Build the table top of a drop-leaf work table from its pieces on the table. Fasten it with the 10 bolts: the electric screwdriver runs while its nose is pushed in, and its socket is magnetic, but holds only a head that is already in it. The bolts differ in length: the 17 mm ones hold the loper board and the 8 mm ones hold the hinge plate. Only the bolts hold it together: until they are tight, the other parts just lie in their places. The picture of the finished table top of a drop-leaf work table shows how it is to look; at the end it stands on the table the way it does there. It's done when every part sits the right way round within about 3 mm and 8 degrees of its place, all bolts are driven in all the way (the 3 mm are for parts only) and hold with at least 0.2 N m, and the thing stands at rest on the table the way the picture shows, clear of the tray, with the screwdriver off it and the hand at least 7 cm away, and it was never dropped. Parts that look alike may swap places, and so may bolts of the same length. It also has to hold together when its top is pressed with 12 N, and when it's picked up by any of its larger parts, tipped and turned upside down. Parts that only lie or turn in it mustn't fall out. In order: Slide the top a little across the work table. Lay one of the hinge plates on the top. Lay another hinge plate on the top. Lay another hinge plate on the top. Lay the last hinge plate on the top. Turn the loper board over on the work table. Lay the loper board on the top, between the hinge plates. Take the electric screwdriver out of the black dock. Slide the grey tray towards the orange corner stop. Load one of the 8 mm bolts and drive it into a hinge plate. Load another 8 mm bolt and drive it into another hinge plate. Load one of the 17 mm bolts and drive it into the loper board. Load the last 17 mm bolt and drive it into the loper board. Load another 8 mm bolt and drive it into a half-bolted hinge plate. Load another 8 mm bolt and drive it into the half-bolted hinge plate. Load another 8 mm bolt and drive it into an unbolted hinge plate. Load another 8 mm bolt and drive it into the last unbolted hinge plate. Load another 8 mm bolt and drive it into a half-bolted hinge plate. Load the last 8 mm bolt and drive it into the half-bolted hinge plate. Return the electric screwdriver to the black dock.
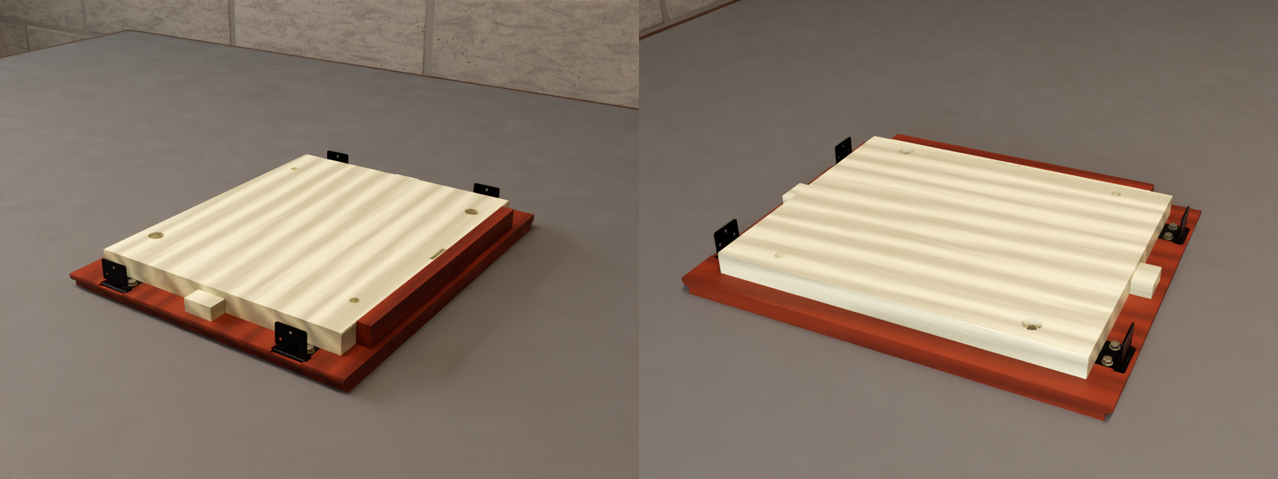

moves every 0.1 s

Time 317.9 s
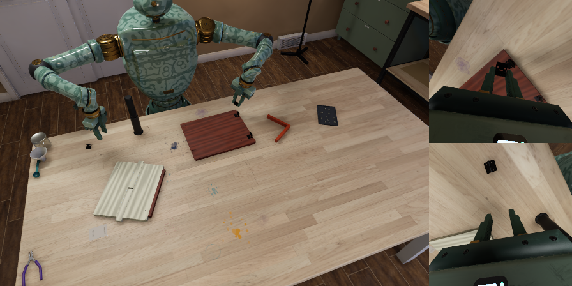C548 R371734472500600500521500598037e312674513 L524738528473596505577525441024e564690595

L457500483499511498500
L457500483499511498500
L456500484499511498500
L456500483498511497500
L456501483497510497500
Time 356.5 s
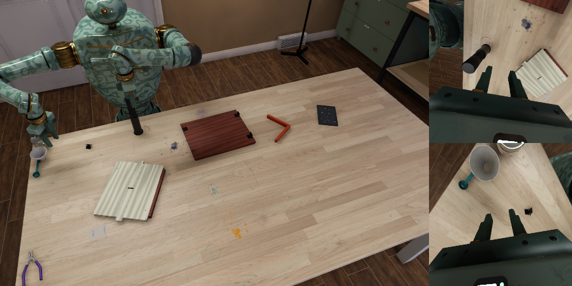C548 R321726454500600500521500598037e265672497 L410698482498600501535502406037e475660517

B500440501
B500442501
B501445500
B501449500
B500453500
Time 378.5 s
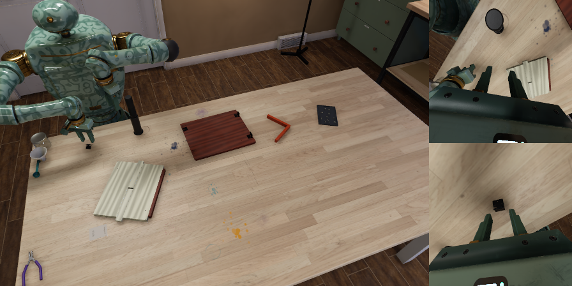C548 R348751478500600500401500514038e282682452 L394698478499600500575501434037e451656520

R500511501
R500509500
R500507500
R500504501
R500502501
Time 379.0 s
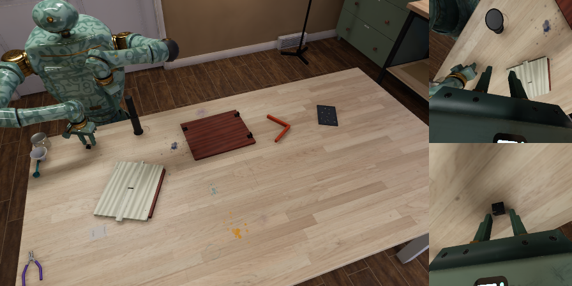C548 R348756478500600500401500514038e282685452 L394698478499600500575501434037e451656520

hold
hold
R500499500500500500462
hold
hold
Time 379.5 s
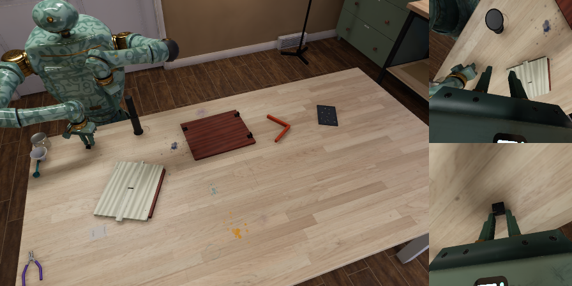C548 R348756478500600500401500514024e282685452 L394698478499600500575501434037e451656520

hold
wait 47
Re502491500
Re507477499
Re510469500
Re512467501
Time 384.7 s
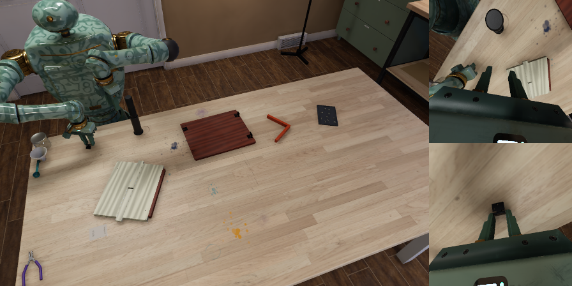C548 R348756478500600500401500514024e285677452 L394698478499600500575501434037e451656520

R499498501e512468502
R499494501 L500500500500501501500
R500487501 L499500500500502501500
R500476501503501501500 L498501499500503502500
R499466500506502502500 L498502499500505504500
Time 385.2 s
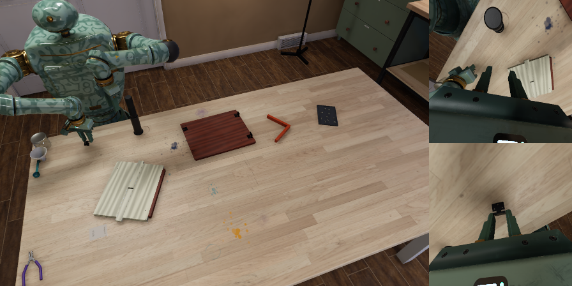C548 R348748479500600503401499515024e287666453 L393698477496600500572503431037e451657520

R497459500513504504500 L498504498500507506500
R497455500520505507500 L497505497501509507500
R497454501526506508500 L496506496501510507500
R497454501529508509500 L496507496501510508500e502522498
R498459502529510509500 L496507495500510509500
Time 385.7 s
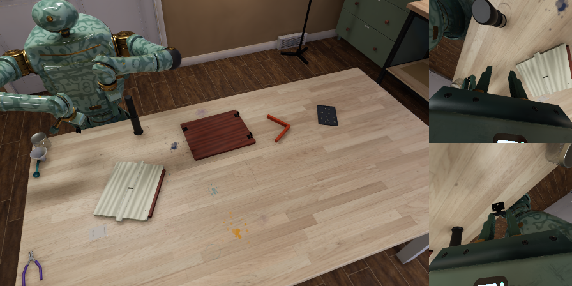C548 R346725479490590543405479522024e281660453 L392701475483598504559513420037e453666519

R499465502529511510500 L496506495500511510500
R499470501529511510500 L496506496500511510500
R500472500528512510500 L496506496500510510500
R501473500528514510500 L495507496499510511500
R501476500528515511500 L496507495499510511500
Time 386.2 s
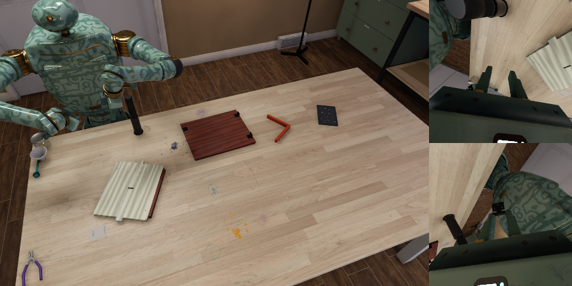C548 R346710479492555583417450525024e282664453 L389705472465593508538522410037e453677519

R502478499527516511500 L496506495498509511500
R503480498526516511500 L495506495498509511500
R504482498526517512500 L495506495498508511500
R504484497526518513500 L496506495498508511500
R504486496525518513500 L496506495497508511500
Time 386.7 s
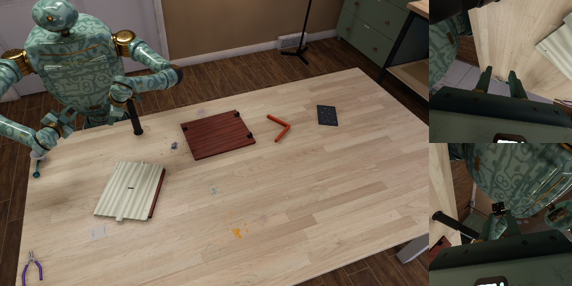C548 R348700477514512598438424518024e277675452 L387709469449585512518525405037e452687520

R505488496524518513500e480512500 L495505496497507512500
R505490495523518514500 L495505495497506512500
R506491493522518515500 L496506495497506513500
R505492493522518515500 L496505494496506513500
R506495494521518515500 L495506495496505512500
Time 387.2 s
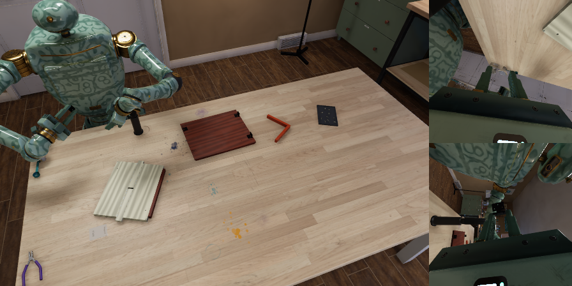C548 R351695474546481586464407498024e265679453 L385712466432572514501521402037e450697520

R506497493521518516500 L495506495496504512500
R506499492521518517500 L496506494496504513500
R506501493520518518500 L496505494495503513500
R506503493520518518500 L496505494495502513500
R506505492521517518500 L496506494495502513500
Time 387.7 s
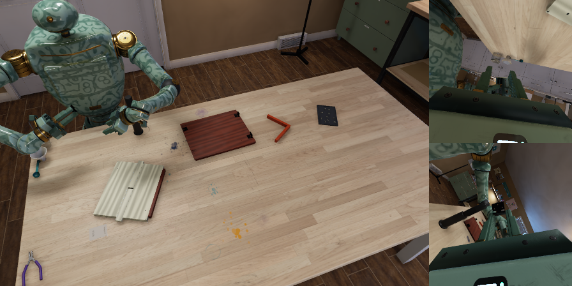C548 R354695470578473556490405469024e250678457 L383715463417555514491512401037e447707522

R505507492520516518500 L496506494495502512500
R505508493520516519500e481491509 L495506494495501511500
R505509493520516518500 L494505496496500510500
R506512493521516518500 L493505497496499508500
R505514493522515519500 L492505498497499506500
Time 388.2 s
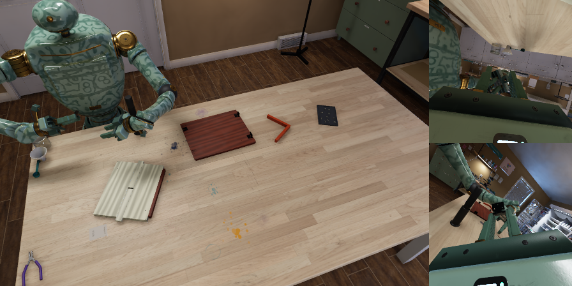C548 R358701466597488522505424435024e241676461 L380718460409540511489502401037e442716523

R505515493522514519500 L491504499498500504500
R504516494521514517500e492503505 L490505500499500502500
R504516496519512514500 L491504501e493508500
R503515497517509512500 L492503502
R503515498516508511500 L493502501
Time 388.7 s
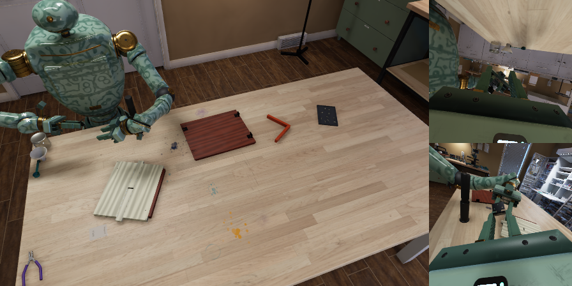C548 R360709463599511501506454412024e237678463 L375720460408537510489500401037e439720524

R504520499519509512500 L492502501
R506528498523511513500 L491503502
R507534496524513514500 L492503502
R506537496524513513500 L494502501
R504529498519510509500 L496501500
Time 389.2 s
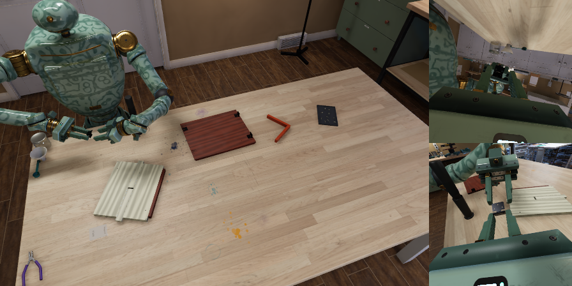C548 R363725462593535491493493400024e250668457 L371722460408537510489500401037e437722523

R503519500512506506500 L497501500
R502509500506503503500 L498500500
hold
hold
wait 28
L498500501
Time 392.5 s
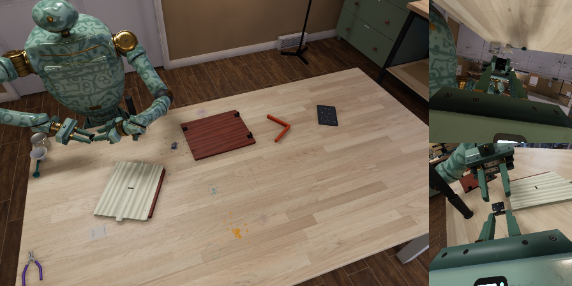C548 R364728462592539491489501401024e254668456 L370722460408537510489500401037e436722523

L495502502
L491503502
L489503502
L490503502
L492503502
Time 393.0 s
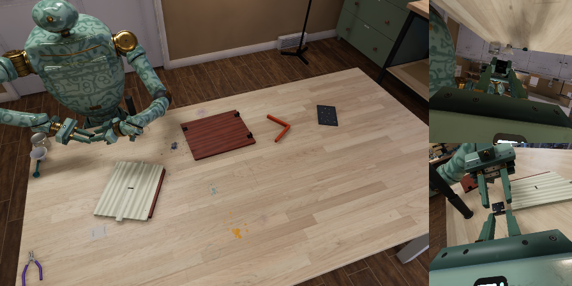C548 R364728462592539491489501401024e254668456 L366724461408537510489500401037e434724523

L495502502
L497501501
hold
hold
L500499501500501500464
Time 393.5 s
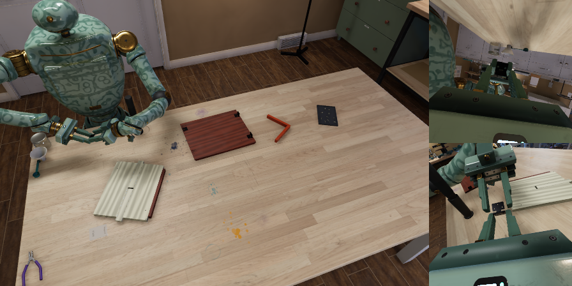C548 R364728462592539491489501401024e254668456 L365724461408537510489500401037e434724523

hold
hold
hold
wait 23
R500500500500500500514
hold
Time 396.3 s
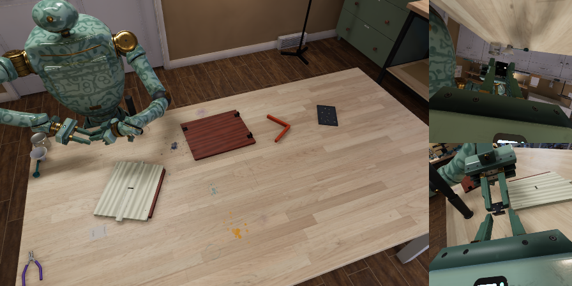C548 R364728462592539491490501401038e254668456 L365724461408537511488500401024e434724523

hold
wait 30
R499499501
R496498501
R492496501
R484493501
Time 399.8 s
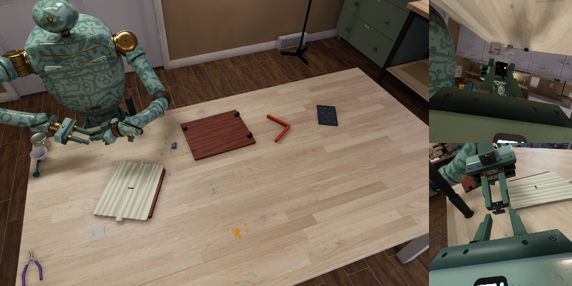C548 R363728462592539491490501401038e252667457 L365724461408537511488500401024e434724523

R476490501 L501500500500499499500
R469489499 L506500500500499497500
R465490495 L514500501499498495500
R461491491 L527502501499497491500
R459490488 L540504500499496487500
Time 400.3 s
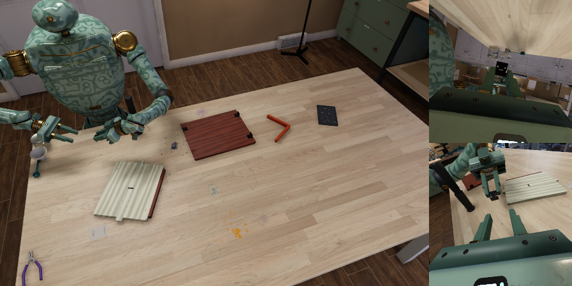C548 R346723460592539491489501401038e231668468 L371725461411545508492500400024e438722525

R458490486 L548505500499495484500
R458490485 L552506500499494482500
R460491486e467521541 L552506501499494482500
R462493488 L551507501500495482500
R470495490 L551508500500494483500
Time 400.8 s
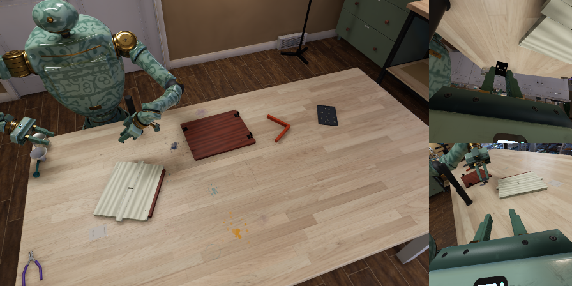C548 R324718453592539491489501401038e212677489 L398729461429570499502500400024e451712530

R482495493 L551508500501494483500
R492497497 L550508501501494483500e510486508
L550508501502494483500
L551508501502494483500
L550509501502494484500
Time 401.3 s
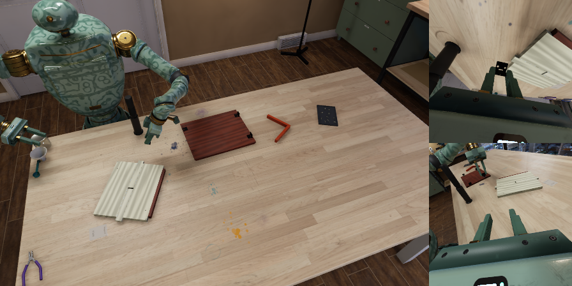C548 R319717451592539491490501401038e209677493 L426733461454588494513500401024e458704535

L550509501503493484500
L551509501503493484500
L550510502503493484500
L549510502504493484500
L550511502504493485500
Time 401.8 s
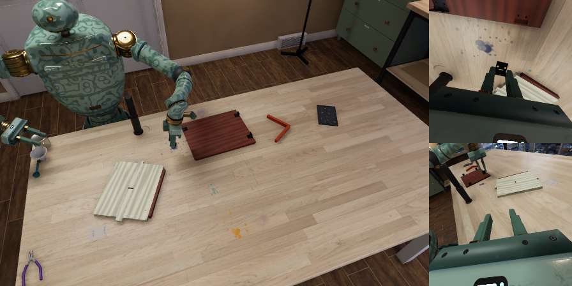C548 R319717451592539491490501401038e209677493 L453738462481598496526501403024e460699536

L547512502504493486500
L537514502503494488500
L524515502502496491500
L512514501
L504510500
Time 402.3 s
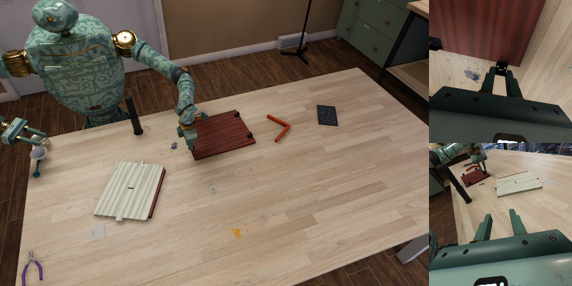C548 R319717451592539491490501401038e209677493 L470746463499600500534501406024e459700535

L500505500500500500500
hold
hold
hold
hold
hold
hold
hold
L500499500
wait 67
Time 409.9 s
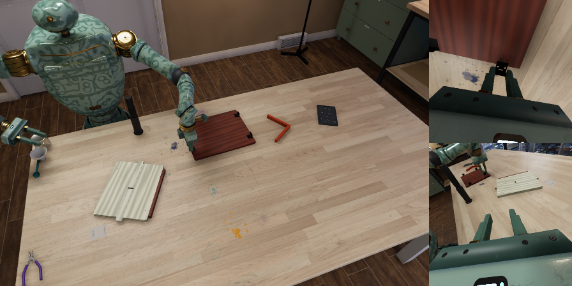C548 R319717451592539491490501401038e209677493 L470747463498600500534501406024e459701534

L500500501501500500500
L501502501502500500500
L502503500503500501500
L503503500503500501500
L502503500503500501500
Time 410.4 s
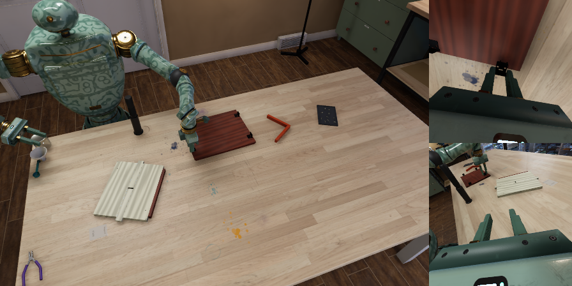C548 R319717451592539491490501401038e209677493 L471749463497600505534505406024e457700532

L502504501503500501500
L503504500504500501500
L503504500504500501500
L502503500503500501500
L501503501503500501500
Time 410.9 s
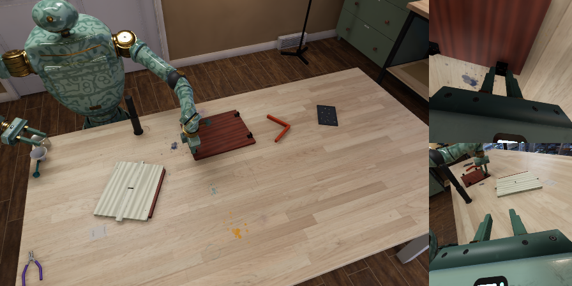C548 R319717451592539491490501401038e209677493 L473751463495599511534512407024e455700527

L501503501
L501502500501500500500
L500502500
hold
L499501500
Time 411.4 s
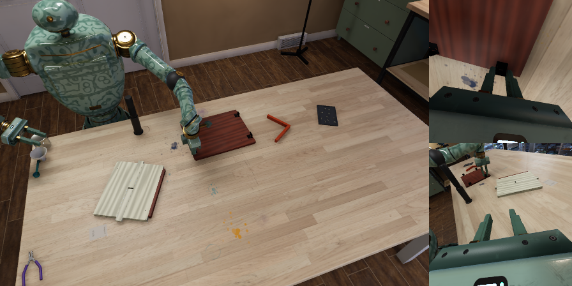C548 R319717451592539491490501401038e209677493 L473752463494599513534514407024e454700526

L499502500
hold
L499501500
L500499500
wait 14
L499500501
hold
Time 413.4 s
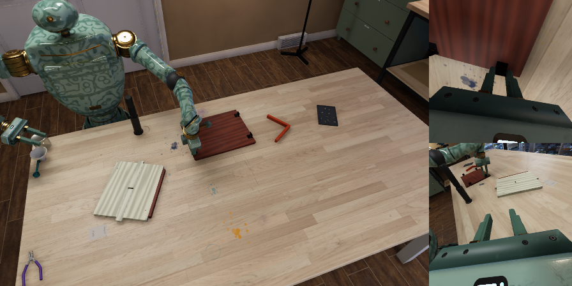C548 R319717451592539491490501401038e209677493 L473753463495599513534514407024e454700526

L500500501
L500501501
hold
L501502501
L501502500
L501502499
